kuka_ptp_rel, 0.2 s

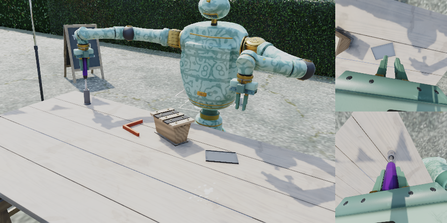R joints 111 82 -107 52 128 -107 -64, 370 -718 240, 0 0 -100, -93 37 0, 28. L joints 78 65 -66 118 128 -123 93, 418 310 239, 0 0 -100, 1 100 0, 20. Torso joints 327. Base. Camera 1628 649 692, -80 -47 -38, -52 85 4

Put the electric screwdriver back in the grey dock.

R: PTP_REL {A1 -3.46, A2 -0.26, A3 -0.69, A4 -0.45, A5 0.01, A6 4.77, A7 -2.59}
R: GRIP(0.0)
L: GRIP(20.1)
